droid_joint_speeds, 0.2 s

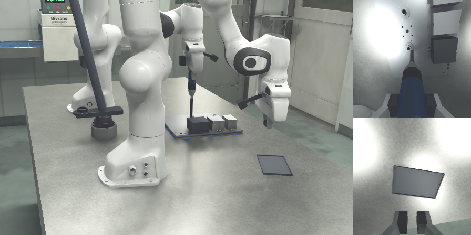R joints -36 -8 25 157 7 30 -3, 444 -448 160, 0 0 -100, 26 97 0, 11. L joints 55 -4 -5 142 -6 41 43, 373 6 222, 6 2 -100, -18 -98 -3, 30. Camera -304 -1487 591, 36 88 -32, 93 -37 3

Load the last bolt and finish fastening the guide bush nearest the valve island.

[0.00, 0.00, 0.00, 0.00, 0.00, 0.00, 0.00, 0.86, -0.01, 0.01, 0.00, 0.00, 0.00, -0.02, -0.01, 1.00]
